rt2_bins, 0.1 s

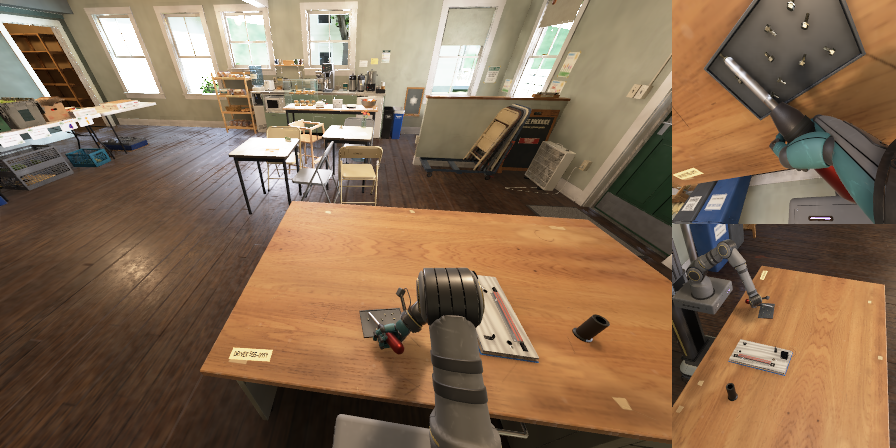R 366 106 55, -35 93 -9, -20 -17 -96, 0, tips 31 55 86, 17 29 62, 5 28 60. Base. Camera 26 170 733, 80 11 -59, 13 -99 0

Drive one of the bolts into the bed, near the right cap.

0 129 129 128 128 128 128 255 128 128 128 127 128 129 128 128 128 128 128 128
